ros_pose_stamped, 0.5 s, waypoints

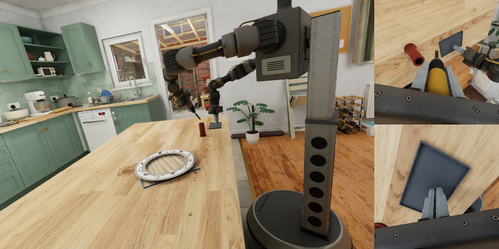R 561 -115 30, -3 8 -100, -37 -93 -6, 2. L 593 134 204, -10 -56 -82, 3 -83 56, 30. Base. Camera -186 1061 440, 65 -71 -28, -76 -63 -15
right_pose: {position: {x: 0.5609, y: -0.1152, z: 0.0298}, orientation: {x: -0.981, y: 0.188, z: 0.022, w: 0.035}}
right_gripper: {position: 0.0017}
left_pose: {position: {x: 0.5930, y: 0.1341, z: 0.2037}, orientation: {x: 0.954, y: 0.001, z: -0.050, w: 0.295}}
left_gripper: {position: 0.0302}
base: {forward: 0.0000, left: 0.0000, turn_left: 0.000}

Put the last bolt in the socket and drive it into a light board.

right_pose: {position: {x: 0.5613, y: -0.0963, z: 0.0387}, orientation: {x: -0.956, y: -0.233, z: -0.063, w: 0.164}}
right_gripper: {position: 0.0000}
left_pose: {position: {x: 0.5929, y: 0.1342, z: 0.2043}, orientation: {x: 0.954, y: 0.001, z: -0.050, w: 0.295}}
left_gripper: {position: 0.0013}
